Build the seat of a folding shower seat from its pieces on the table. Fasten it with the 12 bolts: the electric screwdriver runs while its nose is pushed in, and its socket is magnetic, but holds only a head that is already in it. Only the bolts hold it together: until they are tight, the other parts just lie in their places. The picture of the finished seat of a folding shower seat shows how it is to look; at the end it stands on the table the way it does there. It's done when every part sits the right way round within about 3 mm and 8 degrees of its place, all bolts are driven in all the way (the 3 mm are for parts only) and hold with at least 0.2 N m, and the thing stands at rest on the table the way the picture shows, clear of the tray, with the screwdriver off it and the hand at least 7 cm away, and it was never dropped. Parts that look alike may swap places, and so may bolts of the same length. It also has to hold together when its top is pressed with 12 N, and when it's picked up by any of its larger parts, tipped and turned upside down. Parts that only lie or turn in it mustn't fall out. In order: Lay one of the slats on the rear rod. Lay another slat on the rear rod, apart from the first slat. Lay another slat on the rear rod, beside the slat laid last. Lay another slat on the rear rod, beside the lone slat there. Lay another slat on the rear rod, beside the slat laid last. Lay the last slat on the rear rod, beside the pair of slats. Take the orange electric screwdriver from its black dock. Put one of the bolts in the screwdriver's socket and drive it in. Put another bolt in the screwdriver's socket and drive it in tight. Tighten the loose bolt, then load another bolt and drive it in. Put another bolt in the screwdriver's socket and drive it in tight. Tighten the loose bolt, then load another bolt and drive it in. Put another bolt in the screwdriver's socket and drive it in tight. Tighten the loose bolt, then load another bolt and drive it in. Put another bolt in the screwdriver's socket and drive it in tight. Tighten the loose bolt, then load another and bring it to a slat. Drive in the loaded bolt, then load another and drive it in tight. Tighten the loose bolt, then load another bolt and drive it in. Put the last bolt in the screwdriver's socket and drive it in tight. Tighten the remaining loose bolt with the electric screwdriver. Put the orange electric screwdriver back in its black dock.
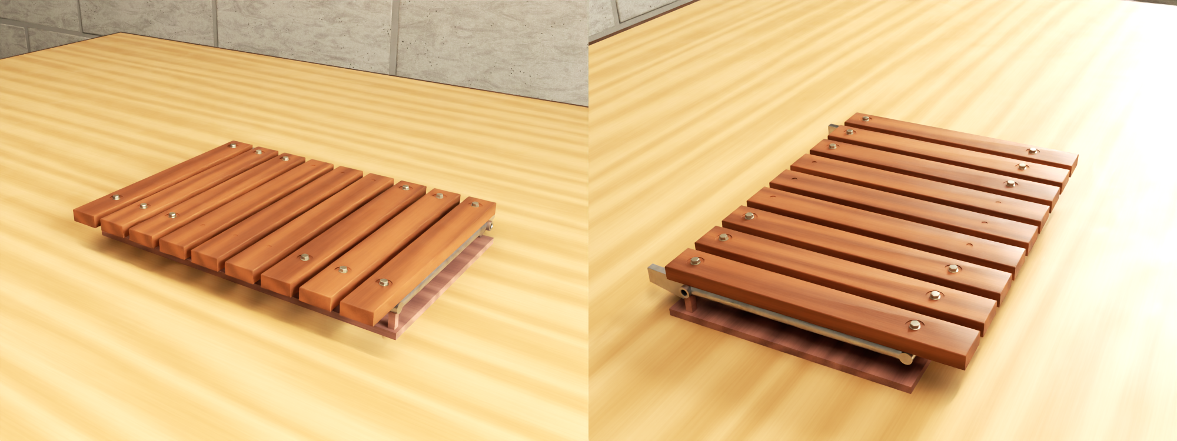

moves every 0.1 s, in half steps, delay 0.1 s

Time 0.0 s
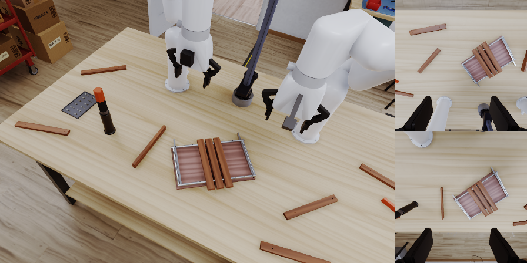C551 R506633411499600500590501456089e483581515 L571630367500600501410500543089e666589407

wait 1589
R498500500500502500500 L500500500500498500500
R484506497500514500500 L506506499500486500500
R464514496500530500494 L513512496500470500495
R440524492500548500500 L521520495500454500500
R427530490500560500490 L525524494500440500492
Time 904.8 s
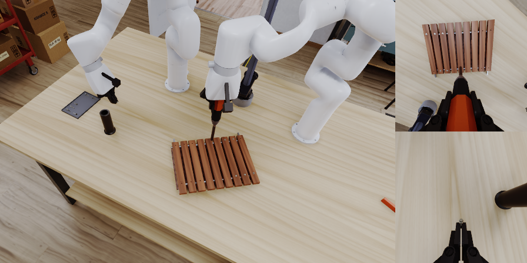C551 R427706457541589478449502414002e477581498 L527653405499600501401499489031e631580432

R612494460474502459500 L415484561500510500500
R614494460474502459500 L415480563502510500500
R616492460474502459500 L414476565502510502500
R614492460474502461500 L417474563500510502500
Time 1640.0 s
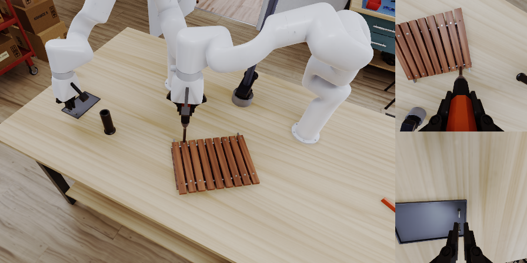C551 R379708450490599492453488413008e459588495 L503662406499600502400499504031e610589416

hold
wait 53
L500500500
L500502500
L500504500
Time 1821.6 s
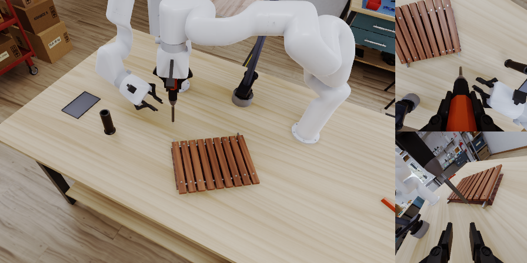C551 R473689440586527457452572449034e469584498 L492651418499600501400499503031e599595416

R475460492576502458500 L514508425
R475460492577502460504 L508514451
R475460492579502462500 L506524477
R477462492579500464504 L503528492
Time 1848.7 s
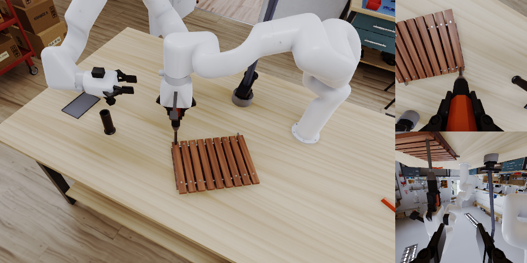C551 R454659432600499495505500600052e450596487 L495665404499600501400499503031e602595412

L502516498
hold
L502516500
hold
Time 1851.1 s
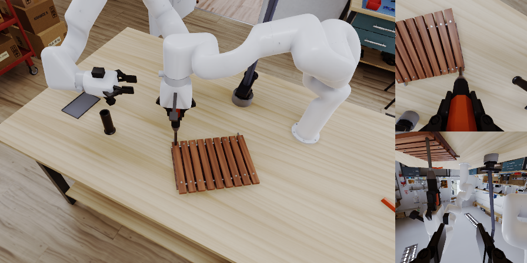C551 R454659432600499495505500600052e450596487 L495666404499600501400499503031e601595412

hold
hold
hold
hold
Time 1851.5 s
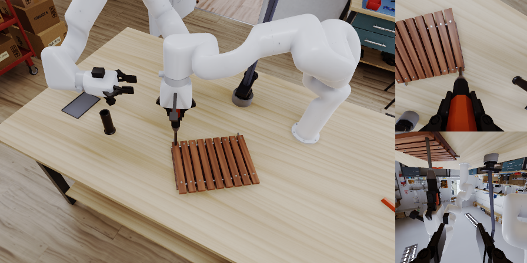C551 R454659432600499495505500600052e450596487 L495666404499600501400499503031e601595412

hold
hold
hold
hold
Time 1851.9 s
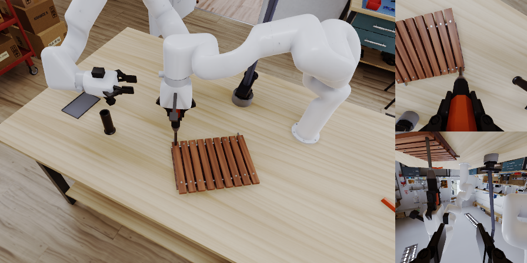C551 R454659432600499495505500600052e450596487 L495667404499600501400499503031e601595412

hold
hold
hold
hold
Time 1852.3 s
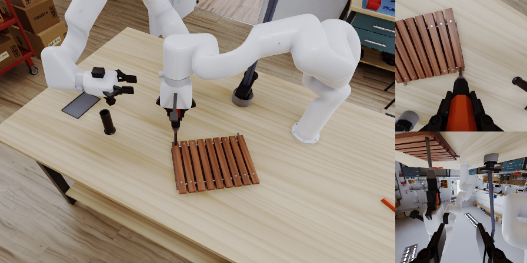C551 R454659432600499495505500600052e450596487 L495667404499600501400499503031e601595412

hold
hold
hold
hold
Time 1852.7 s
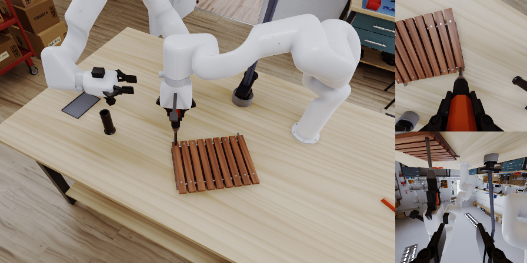C551 R454659432600499495505500600052e450596487 L495667404499600501400499503031e601595412

hold
hold
hold
L504500501
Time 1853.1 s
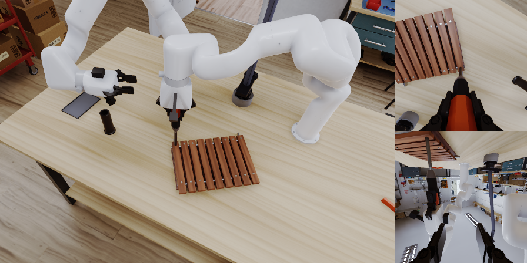C551 R454659432600499495505500600052e450596487 L495667404499600502400499503031e601595412

L504484501
L503474496
L502470486
L503470458500498500500
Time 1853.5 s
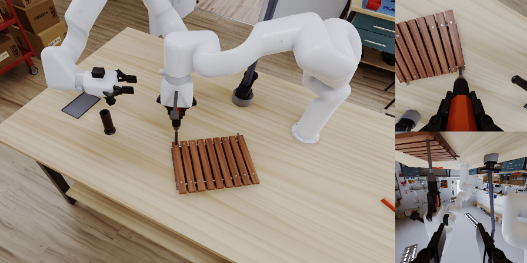C551 R454659432600499495505500600052e450596487 L495663403499600501400499503031e602594413

L508480428500496500500
L514484401500494498500
L517482397502494500500
L517478393500494500500
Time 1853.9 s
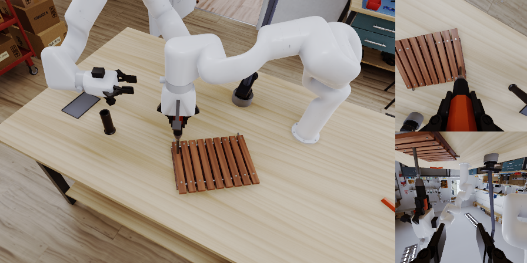C551 R454659432600499495505500600052e450596487 L498659385499600502400499500031e602596408

L518480389498494500500
L515486407500496500500
L511484423500496500500
L506496450
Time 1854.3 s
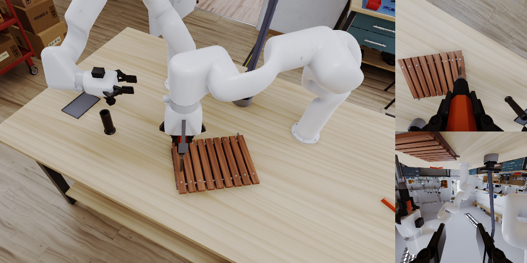C551 R454659432600499495505500600052e450596487 L501655365499600502400499496031e601600402

L504512478
L501514494
hold
hold
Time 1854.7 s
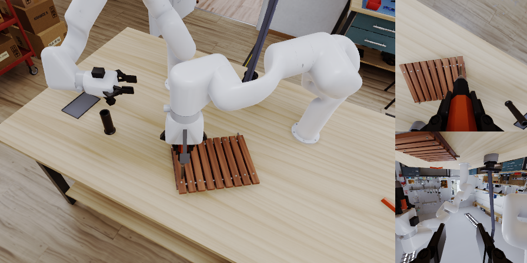C551 R454659432600499495505500600052e450596487 L502658362500600502400500496031e601601401

hold
hold
hold
hold
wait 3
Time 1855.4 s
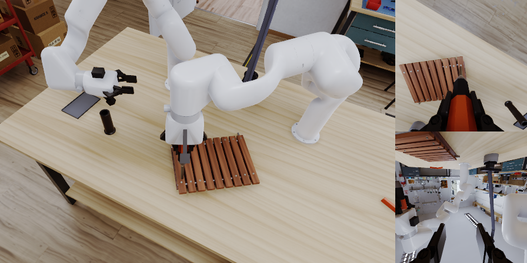C551 R454659432600499495505500600052e450596487 L502657362500600502400500496031e601601401

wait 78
L500502500
L500508500
L500510498
L500508498
L498508498
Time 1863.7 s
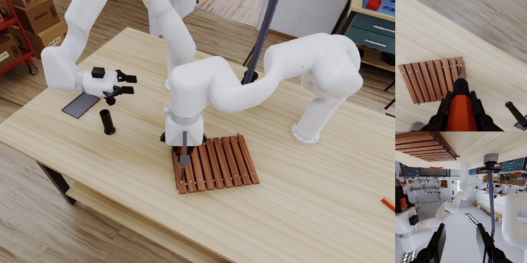C551 R454659432600499495505500600052e450596487 L502659362500600502400500496031e601601401

L498510500
L500510500
L500508500
L500506500
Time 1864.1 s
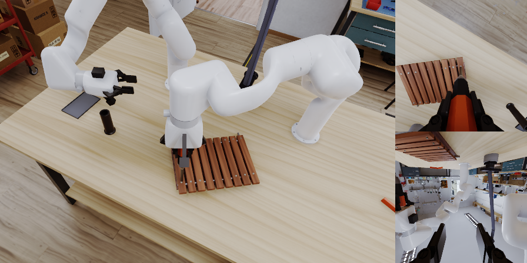C551 R454659432600499495505500600052e450596487 L502662362500600502400500496031e601601401

L498508500
L500510500
L500508498
hold
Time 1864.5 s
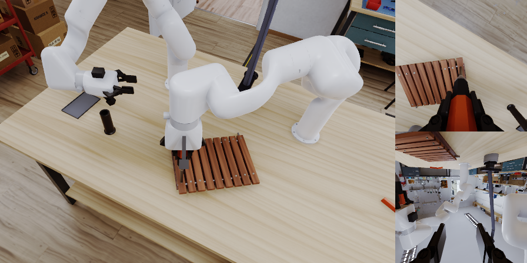C551 R454659432600499495505500600052e450596487 L502664362500600502400500496031e601601400

hold
L500498500
hold
hold
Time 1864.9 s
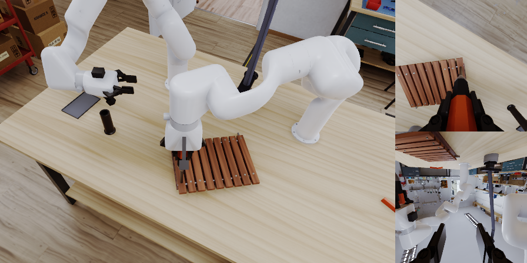C551 R454659432600499495505500600052e450596487 L502664362500600502400500496031e601601400

hold
hold
L500500500
hold
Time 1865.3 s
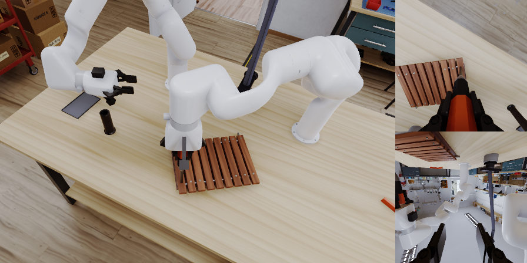C551 R454659432600499495505500600052e450596487 L502664362500600502400500496031e601601400

hold
hold
hold
hold
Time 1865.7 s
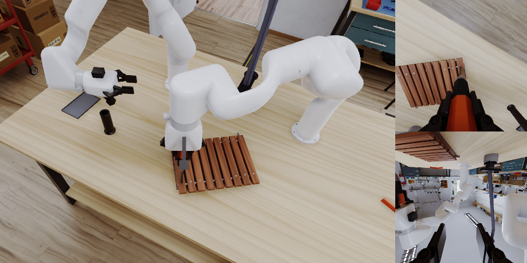C551 R454659432600499495505500600052e450596487 L502664362500600502400500496031e601601400

hold
hold
L500502500
L500504500
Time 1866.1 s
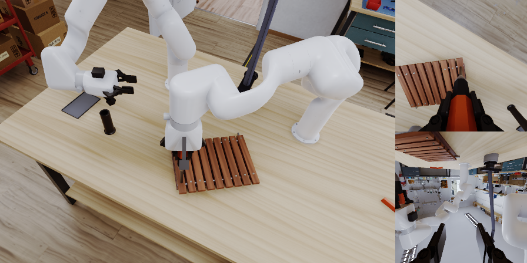C551 R454659432600499495505500600052e450596487 L502664362500600502400500496031e601601400

L500508500
L500512500
L500512500
L500512500
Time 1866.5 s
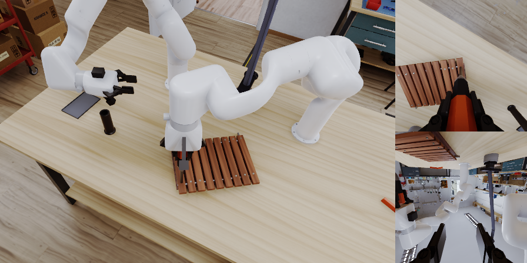C551 R454659432600499495505500600052e450596487 L502665362500600502400500496031e601601400

L500512500
L500510500
L500512500
hold
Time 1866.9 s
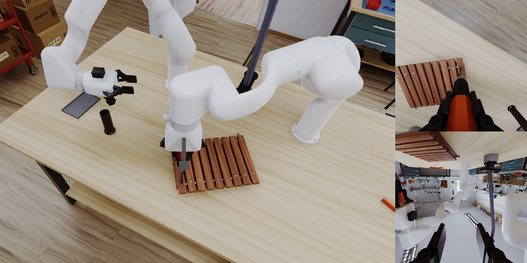C551 R454659432600499495505500600052e450596487 L502665362500600502400500496031e601601400

L500512500
L500514500
hold
hold
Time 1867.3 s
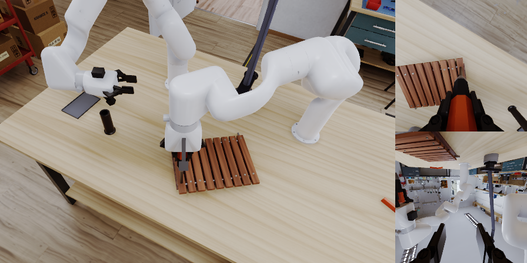C551 R454659432600499495505500600052e450596487 L502666362500600502400500496031e601601400

L500514500
hold
hold
L500514500
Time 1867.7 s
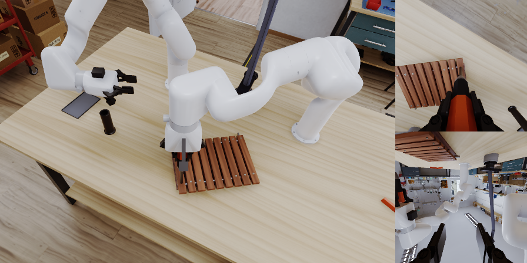C551 R454659432600499495505500600052e450596487 L502666362500600502400500496031e601602400

hold
hold
L500514500
hold
